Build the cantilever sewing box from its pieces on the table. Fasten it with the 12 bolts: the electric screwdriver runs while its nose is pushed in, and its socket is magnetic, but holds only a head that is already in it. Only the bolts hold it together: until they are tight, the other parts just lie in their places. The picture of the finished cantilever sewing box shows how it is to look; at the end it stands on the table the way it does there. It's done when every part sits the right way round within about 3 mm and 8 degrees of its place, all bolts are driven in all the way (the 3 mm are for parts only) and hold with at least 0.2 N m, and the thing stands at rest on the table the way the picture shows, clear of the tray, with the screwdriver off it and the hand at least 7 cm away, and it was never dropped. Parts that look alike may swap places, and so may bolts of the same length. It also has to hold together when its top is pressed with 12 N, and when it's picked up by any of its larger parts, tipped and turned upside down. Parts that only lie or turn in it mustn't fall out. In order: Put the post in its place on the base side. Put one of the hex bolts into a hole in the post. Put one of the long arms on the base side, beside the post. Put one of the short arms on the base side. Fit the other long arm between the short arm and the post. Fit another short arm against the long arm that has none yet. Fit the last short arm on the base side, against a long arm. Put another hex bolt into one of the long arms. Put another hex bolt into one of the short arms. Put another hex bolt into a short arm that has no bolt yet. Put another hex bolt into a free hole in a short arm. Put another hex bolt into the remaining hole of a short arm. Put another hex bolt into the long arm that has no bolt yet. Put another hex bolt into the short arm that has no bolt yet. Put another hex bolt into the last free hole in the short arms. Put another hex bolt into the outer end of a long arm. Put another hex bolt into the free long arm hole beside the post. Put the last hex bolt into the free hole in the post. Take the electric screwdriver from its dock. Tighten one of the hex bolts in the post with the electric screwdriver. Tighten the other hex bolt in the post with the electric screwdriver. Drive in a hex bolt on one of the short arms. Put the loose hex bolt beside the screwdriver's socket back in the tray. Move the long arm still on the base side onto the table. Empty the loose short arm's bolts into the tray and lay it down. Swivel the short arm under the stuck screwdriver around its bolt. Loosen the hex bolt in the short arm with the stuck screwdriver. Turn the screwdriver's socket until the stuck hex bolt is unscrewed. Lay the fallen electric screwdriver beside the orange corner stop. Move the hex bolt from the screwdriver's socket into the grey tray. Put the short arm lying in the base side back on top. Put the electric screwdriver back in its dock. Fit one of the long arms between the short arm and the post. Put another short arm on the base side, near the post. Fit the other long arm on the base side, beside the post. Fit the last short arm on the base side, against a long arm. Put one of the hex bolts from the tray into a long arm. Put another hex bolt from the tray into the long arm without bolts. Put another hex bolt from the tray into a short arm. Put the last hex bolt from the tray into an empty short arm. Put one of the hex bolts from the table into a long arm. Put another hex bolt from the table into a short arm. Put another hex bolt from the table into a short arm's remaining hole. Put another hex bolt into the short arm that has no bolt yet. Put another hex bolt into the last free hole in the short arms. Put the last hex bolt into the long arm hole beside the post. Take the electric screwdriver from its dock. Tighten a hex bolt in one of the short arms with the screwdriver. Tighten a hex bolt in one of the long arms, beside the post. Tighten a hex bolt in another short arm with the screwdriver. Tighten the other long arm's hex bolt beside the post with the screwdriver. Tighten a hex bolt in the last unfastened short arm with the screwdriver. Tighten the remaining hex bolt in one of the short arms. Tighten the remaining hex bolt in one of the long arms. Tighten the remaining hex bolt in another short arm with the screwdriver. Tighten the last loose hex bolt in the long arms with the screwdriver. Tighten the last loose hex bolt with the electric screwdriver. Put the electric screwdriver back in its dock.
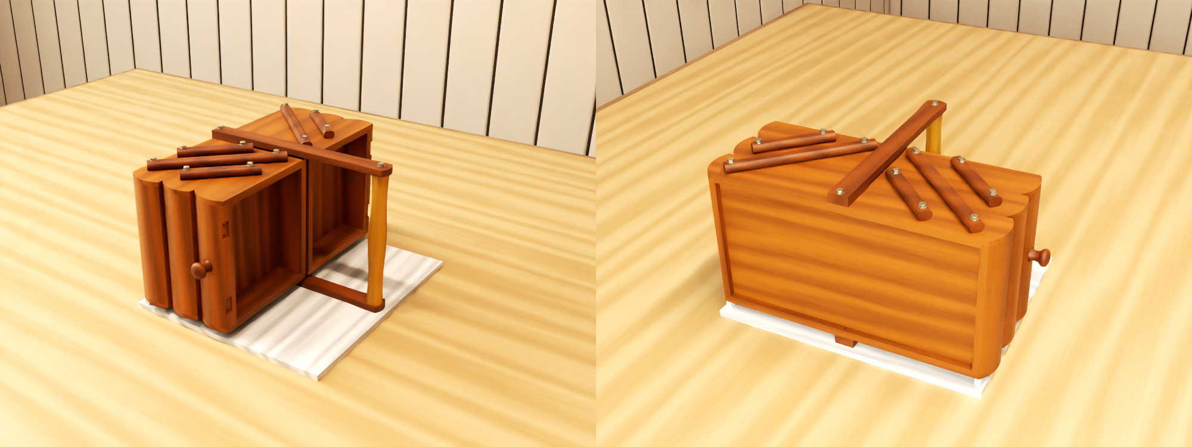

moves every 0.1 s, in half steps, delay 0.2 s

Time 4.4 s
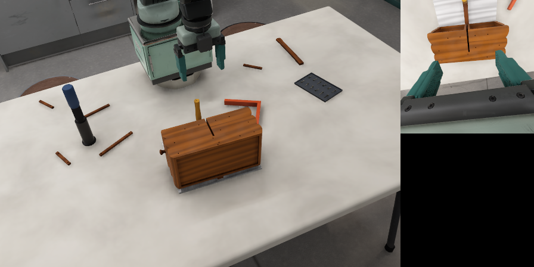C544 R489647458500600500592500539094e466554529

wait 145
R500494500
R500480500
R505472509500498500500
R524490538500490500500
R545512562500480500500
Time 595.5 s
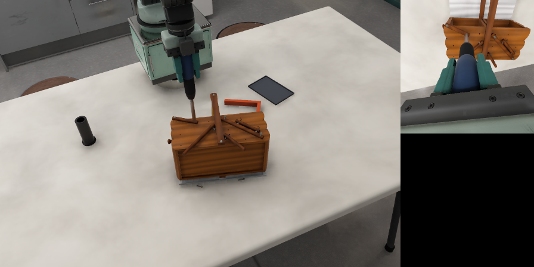C544 R480650457503600492595499531035e461552532

hold
hold
hold
hold
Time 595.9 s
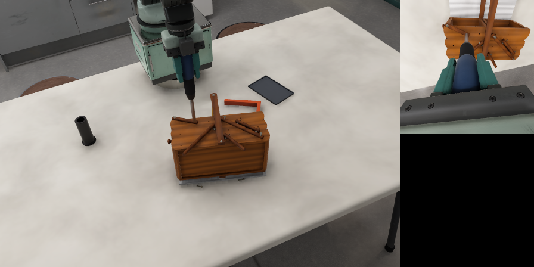C544 R480650457503600492595499531035e461552532

hold
hold
hold
hold
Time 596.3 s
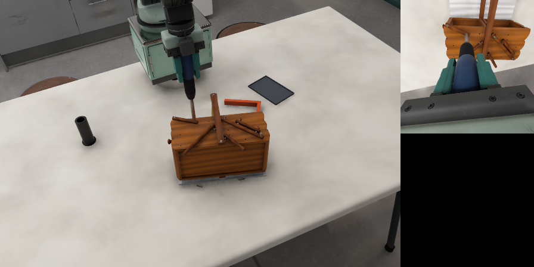C544 R480650457503600492595499531035e461552532

hold
hold
hold
hold
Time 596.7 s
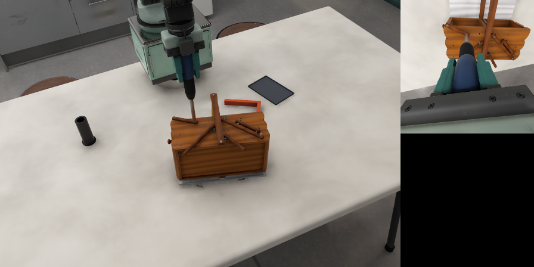C544 R480650457503600492595499531035e461552532

hold
hold
hold
hold
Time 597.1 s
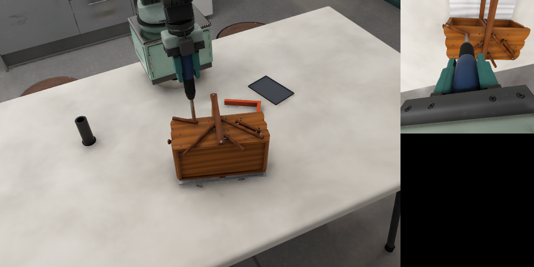C544 R480650457503600492595499531034e461552532

hold
hold
hold
hold
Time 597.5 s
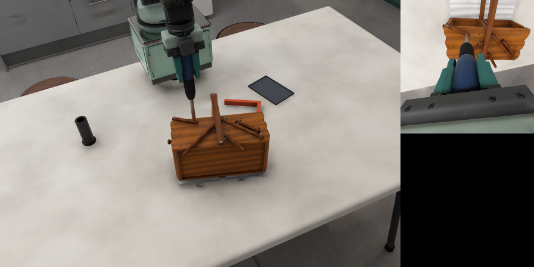C544 R480650457503600492595500531035e461552532

hold
hold
R501500501
hold
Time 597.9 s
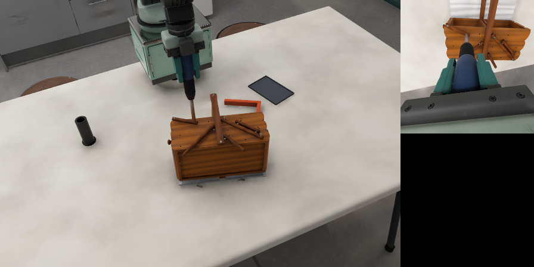C544 R480650457503600492595500531035e461552532

R501500501500500497500
R501500501
R501500501
R501500501
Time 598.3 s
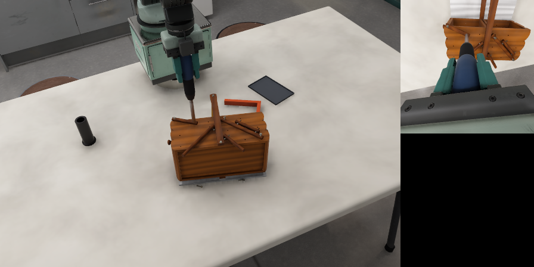C544 R480650458503600492595499531035e461552532

R499500501
R499500501500500497500
R499500501
hold
